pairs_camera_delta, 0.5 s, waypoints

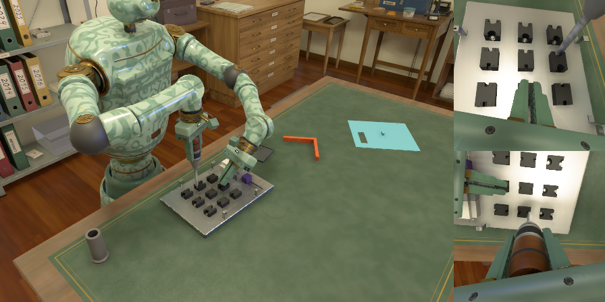R -100 6 1069, 2 83 56, -45 51 -73, 38. L -12 97 1142, -56 82 11, -55 -47 69, 5. Base. Camera 775, -1 -82 -57

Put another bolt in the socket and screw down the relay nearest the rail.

R: position x=+1 y=+7 z=+5 grip=-10 | L: position x=-1 y=+3 z=+3 rotation rx=+0.4 ry=+0.1 rz=-0.1 grip=+2
